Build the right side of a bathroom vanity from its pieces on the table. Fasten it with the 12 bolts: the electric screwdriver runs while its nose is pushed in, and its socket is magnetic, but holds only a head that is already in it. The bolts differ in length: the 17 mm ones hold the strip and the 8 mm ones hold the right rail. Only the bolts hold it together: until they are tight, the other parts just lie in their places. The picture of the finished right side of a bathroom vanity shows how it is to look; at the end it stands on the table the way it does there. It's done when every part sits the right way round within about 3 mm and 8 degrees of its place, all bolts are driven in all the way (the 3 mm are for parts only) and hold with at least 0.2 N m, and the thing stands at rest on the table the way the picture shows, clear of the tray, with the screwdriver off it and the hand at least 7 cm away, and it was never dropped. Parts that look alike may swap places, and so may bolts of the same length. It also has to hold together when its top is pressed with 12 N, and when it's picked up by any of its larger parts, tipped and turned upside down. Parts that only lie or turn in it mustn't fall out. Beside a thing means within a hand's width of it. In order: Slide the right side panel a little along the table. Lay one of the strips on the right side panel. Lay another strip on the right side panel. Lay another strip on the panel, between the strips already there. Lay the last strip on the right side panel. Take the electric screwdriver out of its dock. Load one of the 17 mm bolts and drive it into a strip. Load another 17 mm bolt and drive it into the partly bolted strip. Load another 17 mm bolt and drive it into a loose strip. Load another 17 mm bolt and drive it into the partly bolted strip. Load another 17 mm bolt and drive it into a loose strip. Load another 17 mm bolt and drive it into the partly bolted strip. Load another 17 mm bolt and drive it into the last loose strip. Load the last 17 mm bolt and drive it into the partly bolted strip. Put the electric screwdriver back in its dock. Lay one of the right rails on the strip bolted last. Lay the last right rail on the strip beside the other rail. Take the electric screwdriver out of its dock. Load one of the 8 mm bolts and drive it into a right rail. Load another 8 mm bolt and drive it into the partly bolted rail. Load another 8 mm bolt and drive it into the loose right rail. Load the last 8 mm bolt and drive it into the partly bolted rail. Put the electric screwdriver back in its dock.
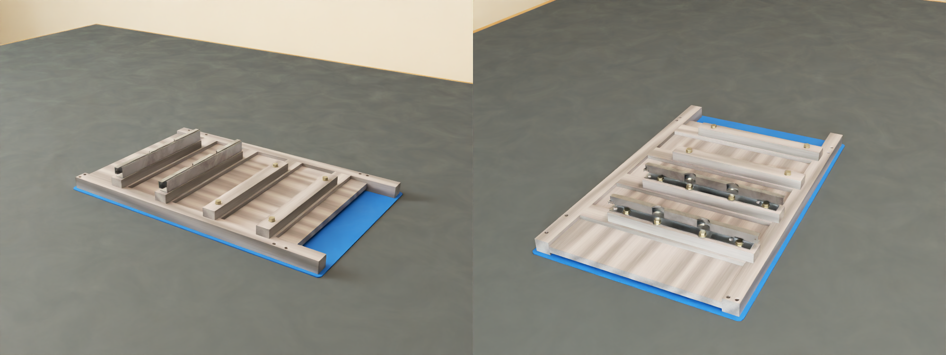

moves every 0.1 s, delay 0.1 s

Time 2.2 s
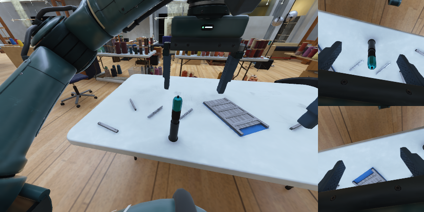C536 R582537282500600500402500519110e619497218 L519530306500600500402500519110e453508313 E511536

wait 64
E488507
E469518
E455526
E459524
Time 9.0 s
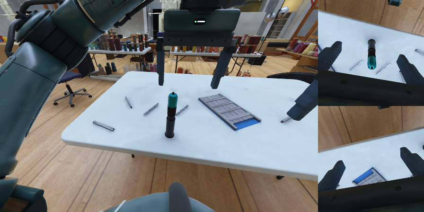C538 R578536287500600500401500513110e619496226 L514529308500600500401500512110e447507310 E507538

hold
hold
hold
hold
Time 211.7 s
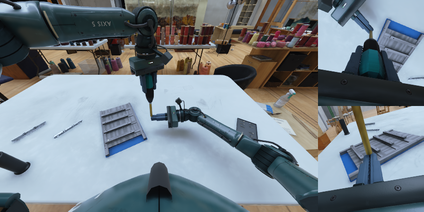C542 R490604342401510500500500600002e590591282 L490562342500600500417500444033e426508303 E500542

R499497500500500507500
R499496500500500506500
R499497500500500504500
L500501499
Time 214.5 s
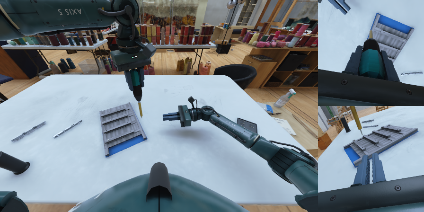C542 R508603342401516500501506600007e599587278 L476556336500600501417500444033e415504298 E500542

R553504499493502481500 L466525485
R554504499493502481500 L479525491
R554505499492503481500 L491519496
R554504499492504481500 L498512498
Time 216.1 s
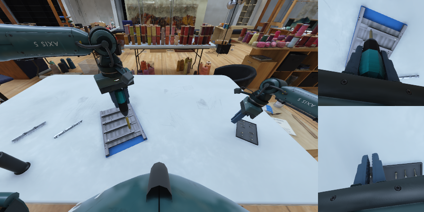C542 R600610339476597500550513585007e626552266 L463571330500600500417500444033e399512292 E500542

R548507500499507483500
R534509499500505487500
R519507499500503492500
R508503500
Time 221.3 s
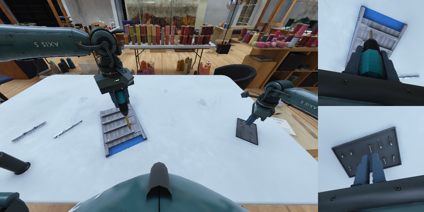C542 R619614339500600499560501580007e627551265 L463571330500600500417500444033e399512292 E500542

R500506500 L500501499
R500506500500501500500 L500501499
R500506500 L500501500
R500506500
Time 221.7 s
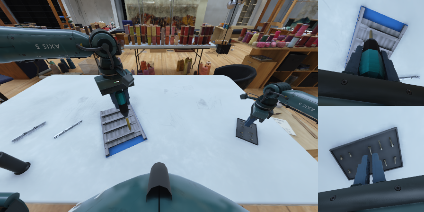C542 R619616339500600499561501579007e626552265 L463572330500600500417500444033e398512292 E500542

R500506500 L500500500
R500506500 L500500500
R500506500 L500501500
R499506500 L500501500
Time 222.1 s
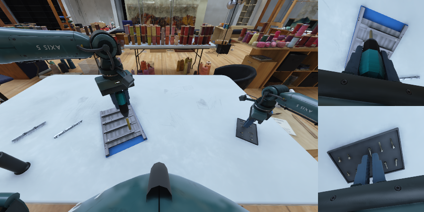C542 R619619339500600499561501579007e626553265 L463573330500600500417500444033e399513293 E500542

R499506499 L501502499
R500506499 L501502499
R500506500 L500502500
R500506501 L500503500
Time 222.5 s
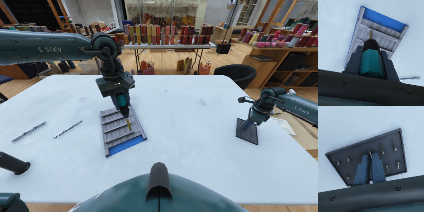C542 R619622339500600499561501579007e626554265 L464574330500600500417500444033e399513293 E500542

R500504500 L500503500
R500503500 L500503500
L500502500
L500501500
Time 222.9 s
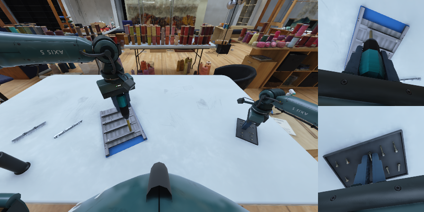C542 R619623339500600499561501579007e626554266 L464576330500600500417500444033e399514293 E500542

hold
hold
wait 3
R500501500500500500493
L500501500
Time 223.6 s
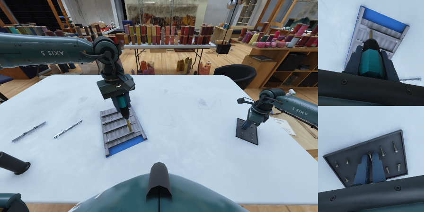C542 R619623339500600499561501579007e626554266 L464576330500600500417500444033e399514293 E500542

L500503500
L501505500e501499500
L500506500
L500505500
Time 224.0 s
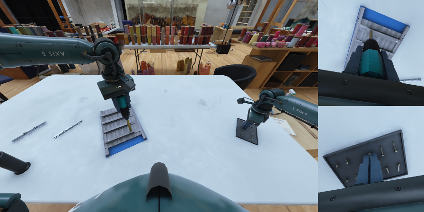C542 R619623339500600499561501579002e626554266 L464577331500600500417500444033e399514294 E500542

hold
hold
L500504500
hold
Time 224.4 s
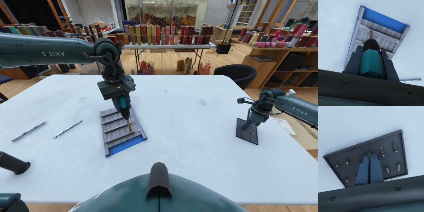C542 R619623339500600499561501579002e626554266 L464577331500600500417500444033e399514293 E500542

hold
L500504500
hold
hold
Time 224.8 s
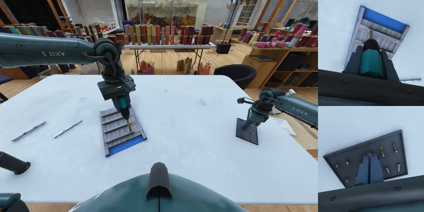C542 R619623339500600499561501579002e626554266 L464577331500600500417500444033e399514294 E500542

L500504500
hold
hold
hold
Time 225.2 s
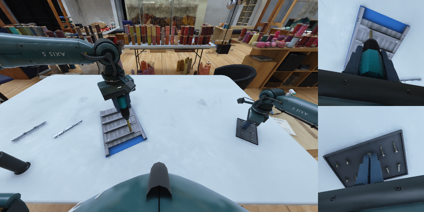C542 R619623339500600499561501579002e626554266 L464577330500600500417500444033e399514294 E500542

hold
R500498500 L500504500
R500494500
R494487501500499502500 L500504500
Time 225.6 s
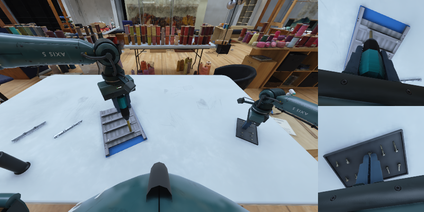C542 R619622339500600499561501579002e626554266 L464577330500600500417500444033e399514293 E500542

R485480501500498505500
R470478501500496510500 L500504500
R455482501501494514500e500495502
R445486502501492517500 L500505500
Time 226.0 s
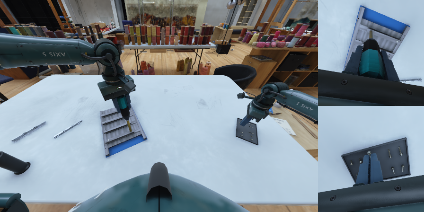C542 R610615339490599499557507582002e626553266 L464578330500600500417500444033e399514294 E500542

R443488502501492518500
R442491501502492519500
R443493501503493519500
R442494500503493519500
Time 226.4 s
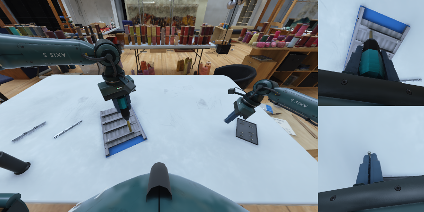C542 R586610340465594499544517588002e625553268 L464578330500600500417500444033e399514294 E500542

R442495501503493518500
R442495501504493518500
R442495501505493519500
R443495501505494519500 L500504500
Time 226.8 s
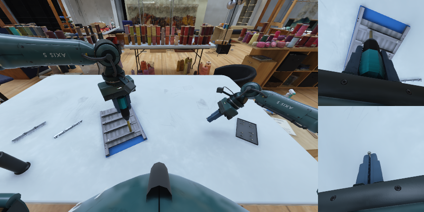C542 R561608340442581499529522593002e622558271 L464578330500600500417500444033e399514294 E500542

R443496501506494519500e489515510
R443496501506494519500
R444496501506495518500 L500504500
R444496501507496518500
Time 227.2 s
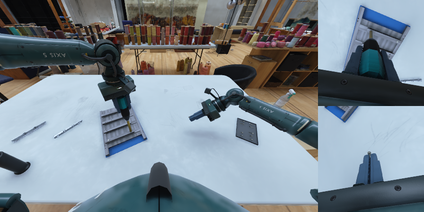C542 R537606341422562499515520597002e618565275 L464578330500600500417500444033e399514294 E500542

R444496501507496519500
R446497501507497519500 L500505500
R446498501507497518500
R445497500508498518500
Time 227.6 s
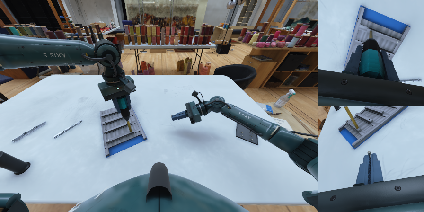C542 R514604341408539500505512599002e609576279 L464578330500600500417500444033e399514294 E500542

R445496500508498518500
R454498501507499516500
R465498502505499512500
R479499501503500507500
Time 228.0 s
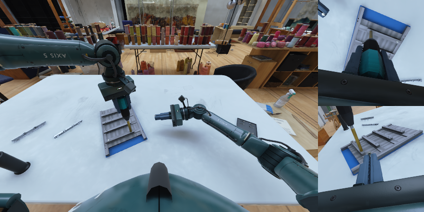C542 R491603342401514500500501600002e591591282 L464578330500600500417500444033e399514294 E500542

L500504500
R499501500
L500505500
hold
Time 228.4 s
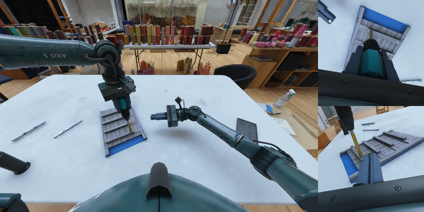C542 R489602342401512500500500600002e589592282 L464578330500600500417500444033e399514294 E500542

hold
hold
hold
hold
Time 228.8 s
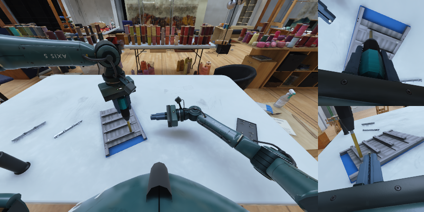C542 R489603342401512500500500600002e589592282 L464579330500600500417500444033e399514294 E500542

hold
hold
hold
hold
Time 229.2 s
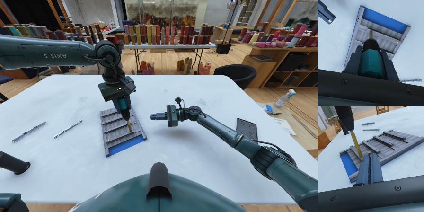C542 R489603342401512500500500600002e590592282 L464579330500600500417500444033e399514294 E500542

L500503500
L500501500
L500499500
L500498500500498500500
L500498500500496500500
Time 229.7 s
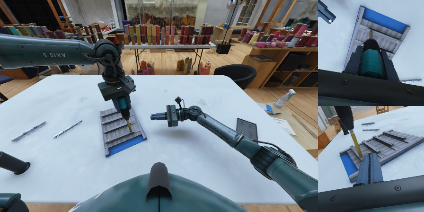C542 R489603342401512500500500600002e590592282 L464578330500600500417500444033e399514294 E500542

L500497500
L500496500
L500494500
L500494500
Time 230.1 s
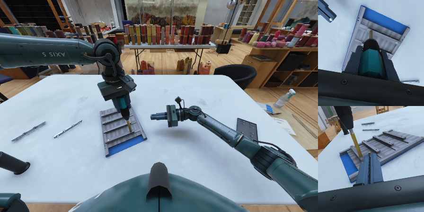C542 R489603342401512500500500600002e590592282 L464577330500600500419500441033e399514293 E500542

hold
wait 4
L500497500
L500492499
L501485500
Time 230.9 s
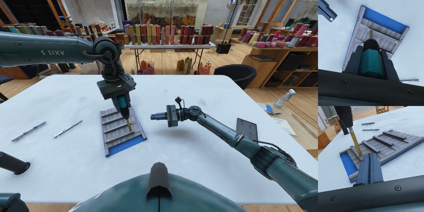C542 R489603342401512500500500600002e590592282 L463576330500600500419500441033e399513293 E500542

L503478501
L508471503
L516465507e517483503
L525462511500501500500
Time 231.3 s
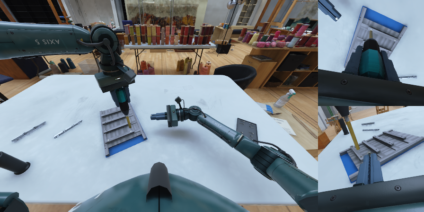C542 R489603342401512500500500600002e590592282 L465568331500600500419500441033e400510293 E500542

L532465514
L536472515500502500500
L541481517
L539492517500502499500e541496512
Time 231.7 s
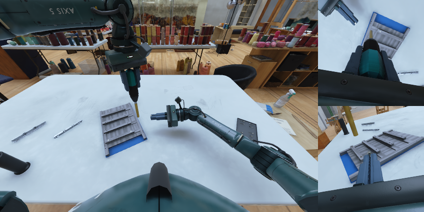C542 R489603342401512500500500600002e590592282 L477554336500600499418499443033e414504297 E500542

L529505513
L515513508501501500500
L505512503
L501506500
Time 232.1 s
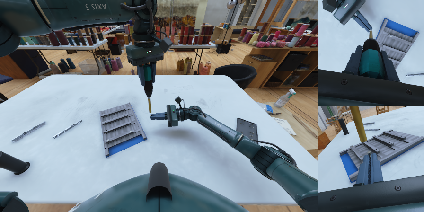C542 R489602342401512500500500600002e590592282 L490555342500600500417500444033e427504302 E500542

hold
hold
hold
L500499500
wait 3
L500499500
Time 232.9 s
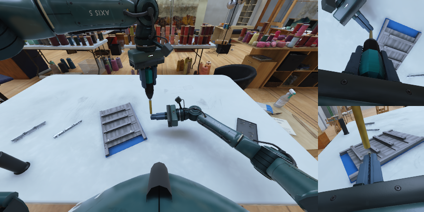C542 R489602342401512500500500600002e590592282 L490556342500600500417500444033e427505302 E500542

L500502500
L499505500
R500499500 L499505499
L500504499
L500504500
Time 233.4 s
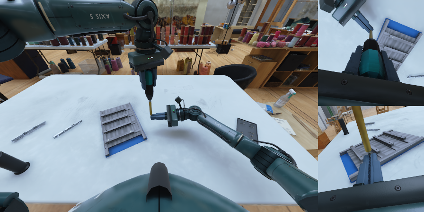C542 R489602342401512500500500600002e590592282 L490558342500600500417500444033e426505302 E500542

L500504500
R500499500500500501500 L500506500
R500498500500500503500 L500508500
R500497500500500505500 L499508500
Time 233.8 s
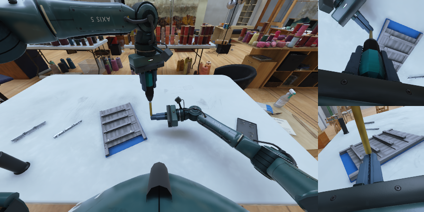C542 R489603342401513500501501600002e590592282 L490560342500600500417500444033e426506302 E500542

R499496500501500506500
R499496500501499507500
R499497500500499508500 L500503499500500500500
hold
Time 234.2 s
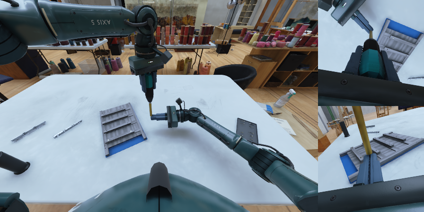C542 R489603342400506500500500600002e587595280 L490561342500600500417500444033e426507303 E500542

R499498499500500503500
L501501499
L501499500
R500498500 L501498500
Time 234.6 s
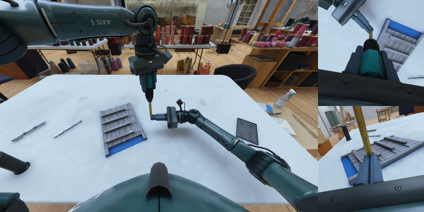C542 R489603342400502500500500600001e586596280 L490561342500600500417500444033e426507303 E500542

hold
hold
hold
hold
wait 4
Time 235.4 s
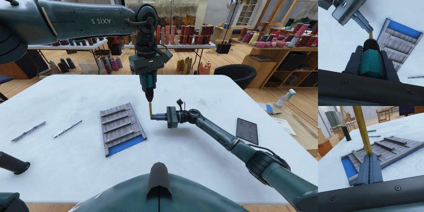C542 R489603342400502500500500600001e586596280 L490561342500600500417500444033e426506302 E500542

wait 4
R500500500500500500514
R500500500500500500508
hold
hold
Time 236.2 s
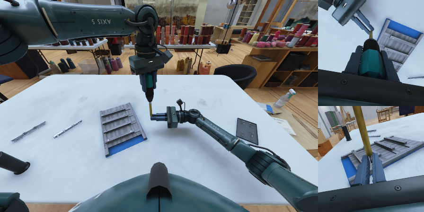C542 R489603342400502500500500600007e586595280 L490561342500600500417500444033e426507303 E500542

hold
R503500500 L500496500
R506500500 L499492500
R516501499499500499500 L494486498
R526501499499500496500 L486481497
